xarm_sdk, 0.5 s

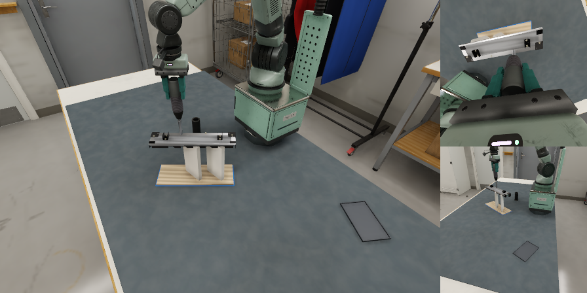R 439 12 1111, -1 0 -100, 84 -55 -1, 37. Camera 703 676 1482, -42 -64 -65, -84 55 0
arm.set_servo_cartesian([439.1, 12.2, 1111.1, -179.6, 0.0, 56.8])
arm.set_gripper_position(336)

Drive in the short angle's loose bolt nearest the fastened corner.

arm.set_servo_cartesian([438.7, 12.3, 1108.4, -179.6, 0.0, 56.8])
arm.set_gripper_position(246)
